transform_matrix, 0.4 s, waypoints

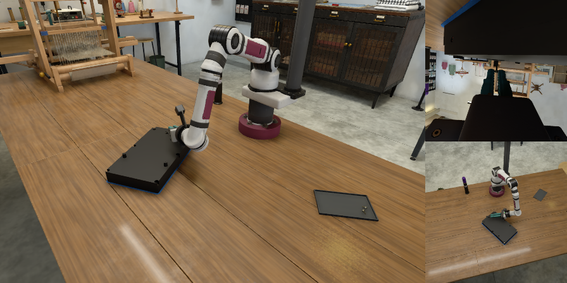R 335 -129 68, -27 -91 -32, 96 -28 0, 6. Camera 803 615 538, -57 -64 -52, -75 66 1
matrix: 0.095 0.959 -0.269 0.335 0.307 -0.285 -0.908 -0.129 -0.947 0.003 -0.321 0.068; gripper: 0.006

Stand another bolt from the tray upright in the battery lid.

matrix: 0.094 0.958 -0.270 0.334 0.306 -0.286 -0.908 -0.129 -0.947 0.003 -0.320 0.065; gripper: 0.000
